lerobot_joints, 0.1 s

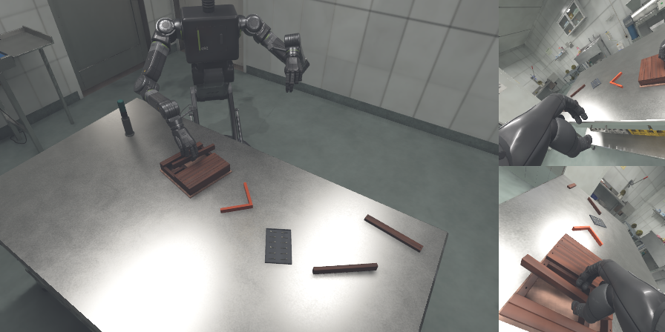R joints 55 25 -42 69 50 -64 -4, 634 -176 64, 0 -1 -100, 88 48 -1, 28, tips 15 25 125, 24 68 126, 7 69 125, -10 40 66, -21 39 60. L joints 33 46 -1 122 50 -85 16, 492 304 274, 31 -7 -95, -93 20 -31, 27, tips 15 -26 124, 23 -68 125, 7 -68 125, -10 -40 67, -21 -39 60. Torso joints 278. Base. Camera 1807 -135 1059, -72 14 -68, 19 98 1
{"right_j1.pos": 54.6, "right_j2.pos": 25.3, "right_j3.pos": -42.2, "right_j4.pos": 69.0, "right_j5.pos": 49.7, "right_j6.pos": -63.5, "right_j7.pos": -4.4, "right_grip.pos": 30, "right_thumb_x.pos": 14.7, "right_thumb_y.pos": 25.0, "right_thumb_z.pos": 124.5, "right_index_x.pos": 23.5, "right_index_y.pos": 68.2, "right_index_z.pos": 125.7, "right_middle_x.pos": 6.6, "right_middle_y.pos": 68.5, "right_middle_z.pos": 125.0, "right_ring_x.pos": -9.7, "right_ring_y.pos": 40.2, "right_ring_z.pos": 65.7, "right_little_x.pos": -21.3, "right_little_y.pos": 39.2, "right_little_z.pos": 59.6, "left_j1.pos": 32.9, "left_j2.pos": 46.0, "left_j3.pos": -0.7, "left_j4.pos": 122.4, "left_j5.pos": 49.8, "left_j6.pos": -84.8, "left_j7.pos": 15.7, "left_grip.pos": 28, "left_thumb_x.pos": 14.7, "left_thumb_y.pos": -25.5, "left_thumb_z.pos": 124.3, "left_index_x.pos": 23.3, "left_index_y.pos": -67.7, "left_index_z.pos": 125.5, "left_middle_x.pos": 6.5, "left_middle_y.pos": -68.1, "left_middle_z.pos": 125.3, "left_ring_x.pos": -10.2, "left_ring_y.pos": -40.5, "left_ring_z.pos": 66.5, "left_little_x.pos": -21.1, "left_little_y.pos": -39.4, "left_little_z.pos": 59.6, "t1.pos": 278.2, "forward.pos": 0.0, "left.pos": 0.0, "turn_left.pos": 0.0}

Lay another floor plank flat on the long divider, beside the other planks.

{"right_j1.pos": 54.3, "right_j2.pos": 25.1, "right_j3.pos": -42.2, "right_j4.pos": 68.6, "right_j5.pos": 49.6, "right_j6.pos": -63.0, "right_j7.pos": -4.4, "right_grip.pos": 29, "right_thumb_x.pos": 14.6, "right_thumb_y.pos": 25.3, "right_thumb_z.pos": 124.2, "right_index_x.pos": 23.6, "right_index_y.pos": 68.4, "right_index_z.pos": 125.7, "right_middle_x.pos": 6.8, "right_middle_y.pos": 68.7, "right_middle_z.pos": 125.5, "right_ring_x.pos": -9.7, "right_ring_y.pos": 40.3, "right_ring_z.pos": 65.2, "right_little_x.pos": -21.3, "right_little_y.pos": 39.2, "right_little_z.pos": 59.3, "left_j1.pos": 32.9, "left_j2.pos": 46.0, "left_j3.pos": -0.7, "left_j4.pos": 122.4, "left_j5.pos": 49.8, "left_j6.pos": -84.8, "left_j7.pos": 15.7, "left_grip.pos": 29, "left_thumb_x.pos": 14.7, "left_thumb_y.pos": -25.6, "left_thumb_z.pos": 124.3, "left_index_x.pos": 23.3, "left_index_y.pos": -67.8, "left_index_z.pos": 125.5, "left_middle_x.pos": 6.7, "left_middle_y.pos": -68.5, "left_middle_z.pos": 124.9, "left_ring_x.pos": -10.2, "left_ring_y.pos": -40.5, "left_ring_z.pos": 66.5, "left_little_x.pos": -20.8, "left_little_y.pos": -39.5, "left_little_z.pos": 59.7, "t1.pos": 278.3, "forward.pos": 0.0, "left.pos": 0.0, "turn_left.pos": 0.0}
